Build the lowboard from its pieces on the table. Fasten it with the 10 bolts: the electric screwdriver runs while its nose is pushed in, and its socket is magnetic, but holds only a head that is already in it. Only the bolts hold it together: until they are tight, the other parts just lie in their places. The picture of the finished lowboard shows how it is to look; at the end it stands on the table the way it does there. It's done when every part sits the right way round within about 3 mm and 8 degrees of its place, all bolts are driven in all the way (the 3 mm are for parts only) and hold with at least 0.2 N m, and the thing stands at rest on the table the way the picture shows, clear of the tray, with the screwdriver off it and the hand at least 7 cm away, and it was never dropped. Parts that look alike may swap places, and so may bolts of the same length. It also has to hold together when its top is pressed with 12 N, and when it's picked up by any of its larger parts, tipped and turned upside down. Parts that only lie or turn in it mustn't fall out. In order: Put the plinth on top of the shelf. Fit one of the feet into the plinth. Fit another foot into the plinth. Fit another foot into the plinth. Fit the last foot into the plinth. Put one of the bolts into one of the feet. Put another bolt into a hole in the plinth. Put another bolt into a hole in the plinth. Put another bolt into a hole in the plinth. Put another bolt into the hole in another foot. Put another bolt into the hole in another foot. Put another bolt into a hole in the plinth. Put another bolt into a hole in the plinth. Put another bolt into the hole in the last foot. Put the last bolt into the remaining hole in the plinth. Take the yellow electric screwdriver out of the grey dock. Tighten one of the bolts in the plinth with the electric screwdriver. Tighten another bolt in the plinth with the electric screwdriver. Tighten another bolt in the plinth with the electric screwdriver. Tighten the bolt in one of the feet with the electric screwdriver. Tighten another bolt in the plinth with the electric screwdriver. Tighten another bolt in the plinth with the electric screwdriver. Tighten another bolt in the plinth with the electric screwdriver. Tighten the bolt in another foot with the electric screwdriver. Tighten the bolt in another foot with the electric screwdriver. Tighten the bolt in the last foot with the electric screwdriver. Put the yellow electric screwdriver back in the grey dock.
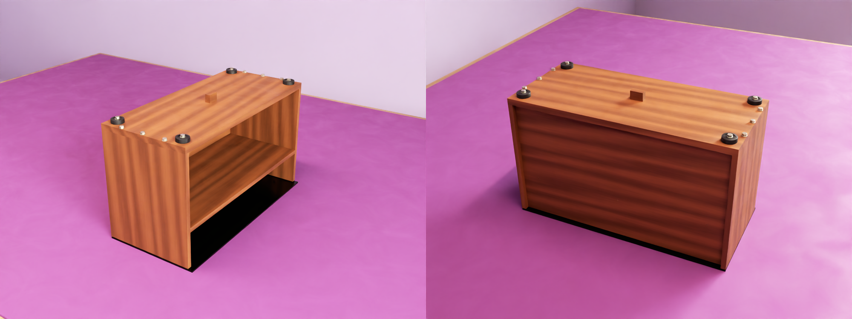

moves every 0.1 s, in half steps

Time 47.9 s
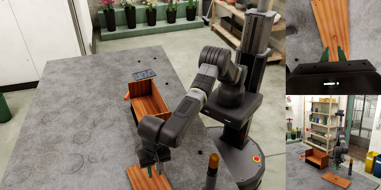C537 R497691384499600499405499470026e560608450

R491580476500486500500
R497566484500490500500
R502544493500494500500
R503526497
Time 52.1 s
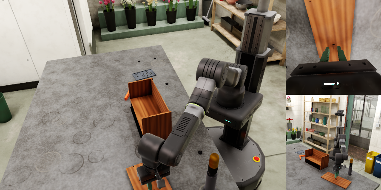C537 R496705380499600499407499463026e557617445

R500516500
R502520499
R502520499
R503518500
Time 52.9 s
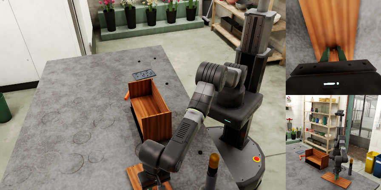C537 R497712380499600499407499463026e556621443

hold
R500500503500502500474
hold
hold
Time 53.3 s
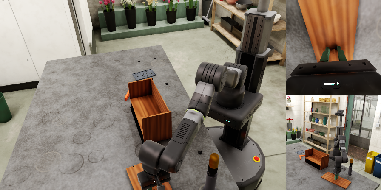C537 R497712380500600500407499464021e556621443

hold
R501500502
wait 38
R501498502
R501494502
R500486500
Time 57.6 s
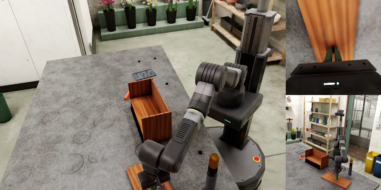C537 R497712380500600500407500464007e556621443

R498472501
R497462503
R498464504
R500472503
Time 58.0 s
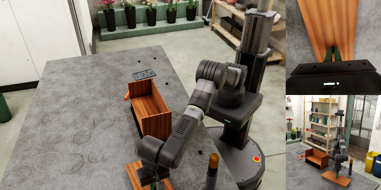C537 R496706380499600500407499464007e557619444

R501476504501500502500
R502472509504500502500
R502452519508500504500
R503432529511500504500
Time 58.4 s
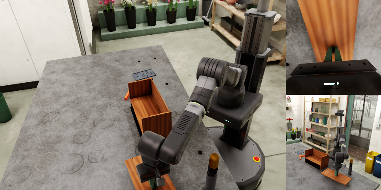C537 R496700381498600503407499464007e558616445

R500412538514500504500
R497402544517500505500
R496398549518500506500
R496400555518500506500
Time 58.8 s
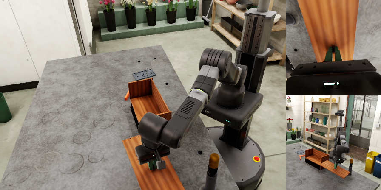C537 R496680390494599514407500464007e561608449

R498406561517500505500
R499410568517500505500
R499414575518500506500
R500418580518500506500
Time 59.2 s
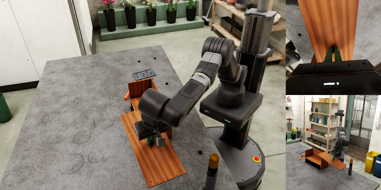C537 R495664402491597524407500464007e564599456

R500424585518500506500
R496428591517500505500
R493436593517500505500
R493446593518500506500
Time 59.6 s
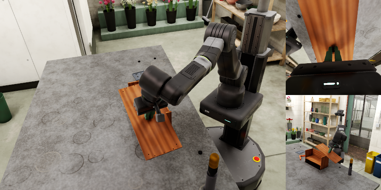C537 R495647422487592537407501464007e567590466

R495458599519500505500
R497470608519500505500
R499484604517500505500
R500494592514500504500
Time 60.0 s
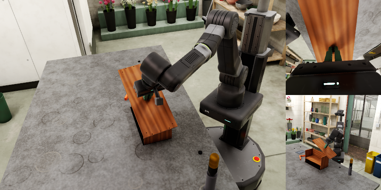C537 R494640444484586549407502464007e571581476

R501500568511500504500
R502502547507500502500
R502502524504500502500
R502498509
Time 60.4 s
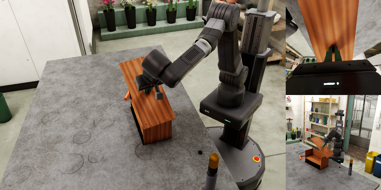C537 R494641454482583553407503464007e573578482

hold
hold
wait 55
R501498504
R502496512496502498500
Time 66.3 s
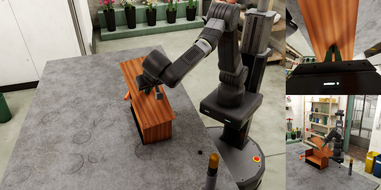C537 R494641455482582554407503464007e573578482

R502494524490502498500
R500496544483504495500
R499502562477506493500
R498514574470506491500
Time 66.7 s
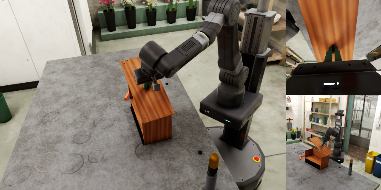C537 R493641463487589544406502467007e574574490

R497526579467506491500
R496540575465506492500
R497554567467508494500
R499566555468508492500
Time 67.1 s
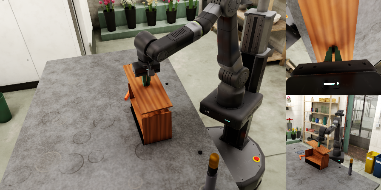C537 R492650479494598520404500471007e577570502

R501572546468506492500
R504564533473504496500
R505550522482504497500
R505536509
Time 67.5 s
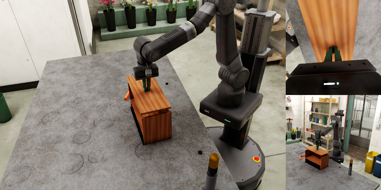C537 R492664486499600501403499475007e575569507

R503524503497502500500
hold
hold
hold
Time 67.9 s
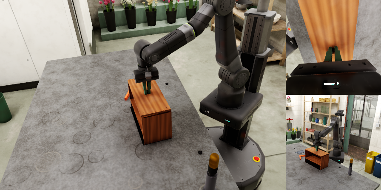C537 R492668486499600500403499475007e574570507

hold
hold
hold
R503498500
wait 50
R502498499500498500500
R503500497
R505502496
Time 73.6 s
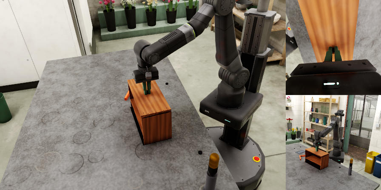C537 R493668486499600500403499475007e574570507

R504504499
R503502500
R503502500
hold
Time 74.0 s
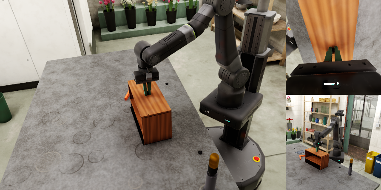C537 R493669486499600500403499475007e573570507

hold
hold
hold
hold
R503498500
hold
hold
hold
hold
hold
hold
R503498500500498500500
hold
hold
hold
hold
hold
hold
hold
hold
hold
hold
hold
hold
hold
hold
hold
hold
R503496500500500500500
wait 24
R504496499
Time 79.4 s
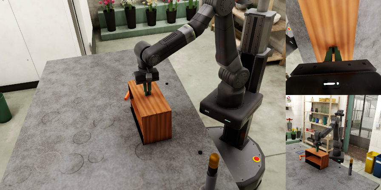C537 R493669486500600500403500474007e573570507

R506496501
hold
R503496503
R501496502
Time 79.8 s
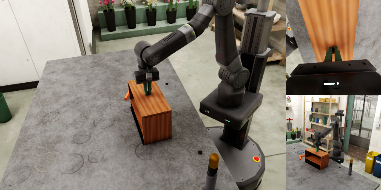C537 R493669486500600500403500474007e574570507

R498496501
R500498497
hold
R503498497
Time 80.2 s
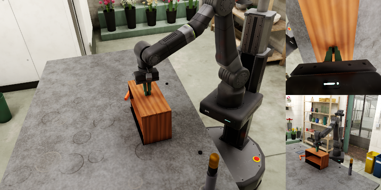C537 R493669486500600500403500474007e573570507

R504496499
R506496501
R505498503
R504498505
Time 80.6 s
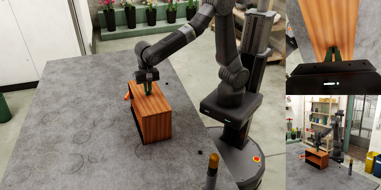C537 R493669486500600500403500474007e574570507

R501498504
R500498503
R500500500500500500515
R502500499500500500514
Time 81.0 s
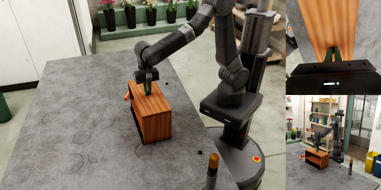C537 R493669486500600500403500474007e573570507

hold
hold
hold
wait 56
R500498500500500500479
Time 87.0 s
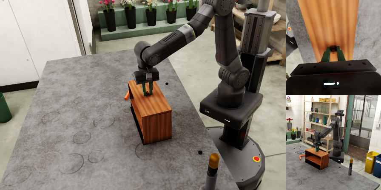C537 R493669486500600500403500474021e573570507

hold
hold
hold
hold
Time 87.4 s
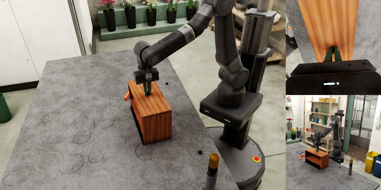C537 R493669486500600500403500474007e573570507

R503498500
hold
R503494500
R503490500
R503488500
R503490500
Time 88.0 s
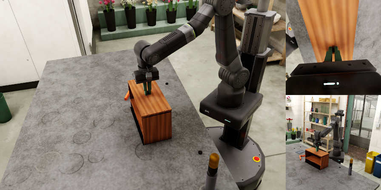C537 R493668486500600500403500474007e574570507

R503492500
hold
hold
hold
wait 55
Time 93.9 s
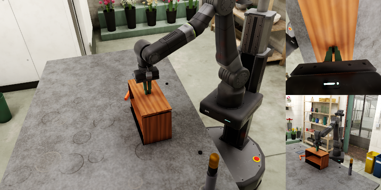C537 R493668486500600500403500474007e574570507

R502498506
R502500509
R502502509
R501502504
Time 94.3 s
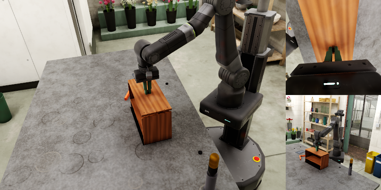C537 R493668487500600500403500474007e574570508

R503502500
R503502497
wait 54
R503500500500500500515
R503500500500500500514
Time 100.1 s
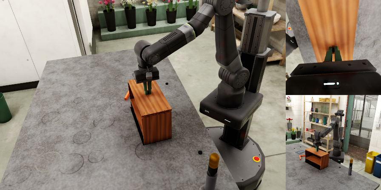C537 R493669487500600500403500474007e574570507

hold
hold
hold
hold
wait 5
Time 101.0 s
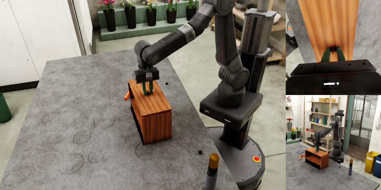C537 R493669487500600500403500474021e574570507

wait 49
R500500500500500500479
hold
hold
hold
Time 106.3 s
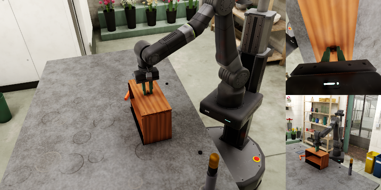C537 R493669487500600500403500474021e573570507

hold
R503498500
hold
R503494500
R503492500
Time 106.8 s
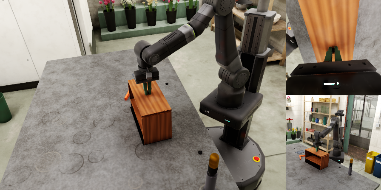C537 R493669487500600500403500474007e574570507

R503488500
R501488502
R501490502
hold
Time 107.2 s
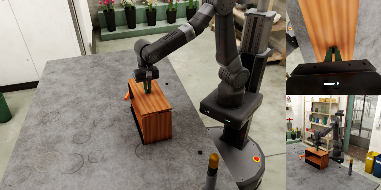C537 R493667487500600500403500474007e574570508

hold
R502496499
hold
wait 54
R503500500
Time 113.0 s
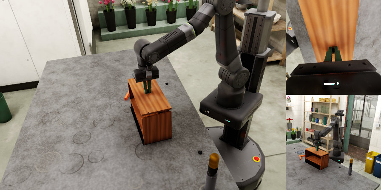C537 R493667487500600500403500474007e574570508

R504502502
R504504502
R501504502
hold
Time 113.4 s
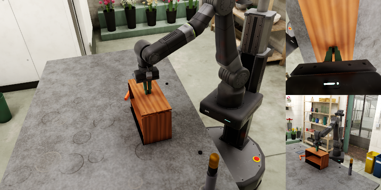C537 R493669487500600500403500474007e574570507

R503500500
R503500500
hold
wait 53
R500496500
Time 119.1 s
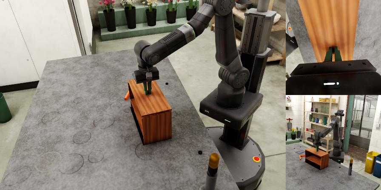C537 R493669487500600500403500474007e574570507

R498494501
R500496500
R504498499
R506498498
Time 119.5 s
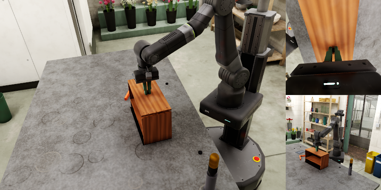C537 R493669487500600500403500474007e574570507

R506498501
R505498503
R505498506
R501498504
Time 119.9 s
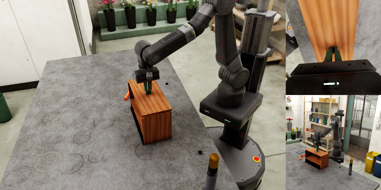C537 R494669487500600500403500474007e574570508

R500496503
R498496501
R499496498
R500498497
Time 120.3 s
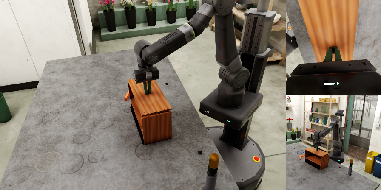C537 R493669488500600500403500474007e574570507

R503498497
R503498500
R503498503500500500515
R503498503500500500514
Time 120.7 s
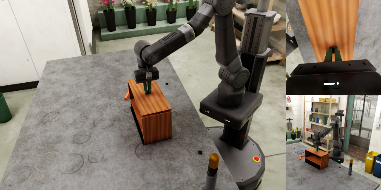C537 R493669487500600500403500474007e574570507

hold
R503498500
hold
hold
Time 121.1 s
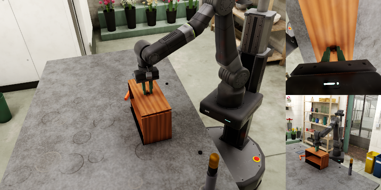C537 R493669488500600500403500474021e574570507

hold
hold
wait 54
R503498500498500501479
hold
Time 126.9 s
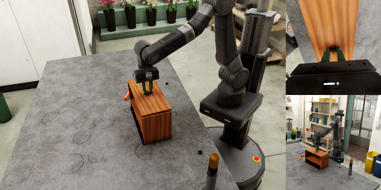C537 R493669488500600500403500474021e574570508

hold
hold
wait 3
R502496499
R502492499
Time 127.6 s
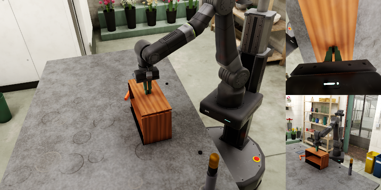C537 R493669488500600499403500474007e574570508

R502488499
R502490499
R502492499
hold
